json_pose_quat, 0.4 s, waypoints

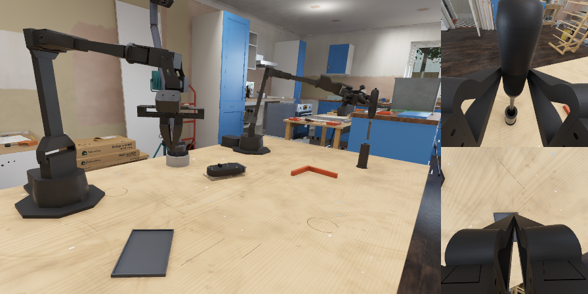R 357 -313 186, 0 0 -100, 68 74 -1, 0. L 591 609 283, 88 -33 -35, -35 -94 1, 32. Camera 836 -689 337, -64 74 -23, 75 66 4
{"right": {"position": [0.357, -0.313, 0.186], "rotation": [0.001, -0.362, -0.932, 0.002], "gripper": 0.000}, "left": {"position": [0.591, 0.609, 0.283], "rotation": [0.103, 0.810, -0.145, 0.559], "gripper": 0.032}}

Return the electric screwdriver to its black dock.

{"left": {"position": [0.591, 0.609, 0.276], "rotation": [0.102, 0.811, -0.145, 0.557], "gripper": 0.021}}
